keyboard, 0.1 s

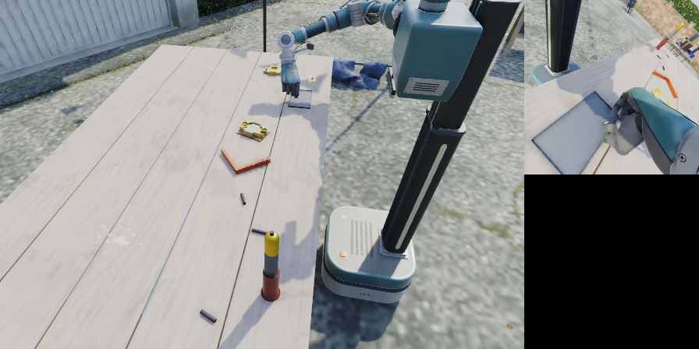R 135 745 1287, 7 100 2, 13 2 -99, 5, tips 17 33 106, 18 62 108, 6 44 74, -9 40 66, -22 39 59. Base. Camera 1538, 0 69 73, 100 1 0

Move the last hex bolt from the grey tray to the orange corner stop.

> a1 s1 i1 q4
